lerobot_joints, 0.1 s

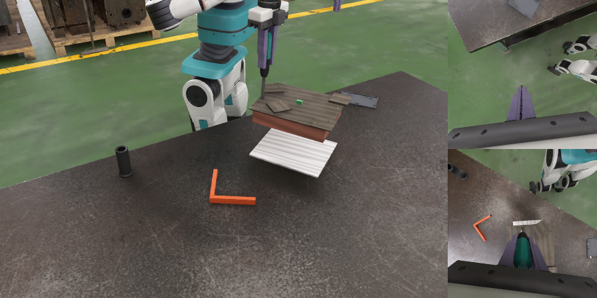R joints 75 86 -55 119 -80 108 -127, 335 -402 315, 0 0 -100, 30 95 0, 27. L joints 67 73 -54 110 -92 106 -15, 399 390 263, 0 1 -100, -76 -65 0, 2. Torso joints 408. Base. Camera 673 -1458 802, -33 73 -59, 91 41 0
{"right_j1.pos": 75.4, "right_j2.pos": 85.6, "right_j3.pos": -54.5, "right_j4.pos": 119.5, "right_j5.pos": -80.4, "right_j6.pos": 108.5, "right_j7.pos": -127.4, "right_grip.pos": 21, "left_j1.pos": 67.2, "left_j2.pos": 73.5, "left_j3.pos": -54.1, "left_j4.pos": 110.1, "left_j5.pos": -91.7, "left_j6.pos": 105.6, "left_j7.pos": -15.1, "left_grip.pos": 1, "t1.pos": 408.4, "forward.pos": 0.0, "left.pos": 0.0, "turn_left.pos": 0.0}

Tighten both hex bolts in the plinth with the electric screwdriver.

{"right_j1.pos": 74.8, "right_j2.pos": 85.4, "right_j3.pos": -54.1, "right_j4.pos": 119.6, "right_j5.pos": -80.5, "right_j6.pos": 108.3, "right_j7.pos": -139.9, "right_grip.pos": 0, "left_j1.pos": 67.3, "left_j2.pos": 73.4, "left_j3.pos": -54.1, "left_j4.pos": 110.1, "left_j5.pos": -91.7, "left_j6.pos": 105.7, "left_j7.pos": -15.1, "left_grip.pos": 0, "t1.pos": 408.3, "forward.pos": 0.0, "left.pos": 0.0, "turn_left.pos": 0.0}
